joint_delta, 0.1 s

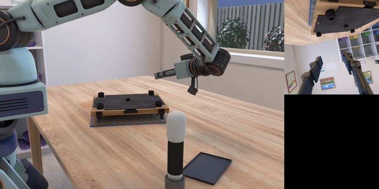R joints 35 67 21 71 46 86 43, 585 36 192, -3 96 -27, -100 -4 -6, 56. Torso joints 355. Base. Camera -43 -867 375, 48 84 -24, 87 -50 -1

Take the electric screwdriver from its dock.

R531431486539467513472499 B500500500
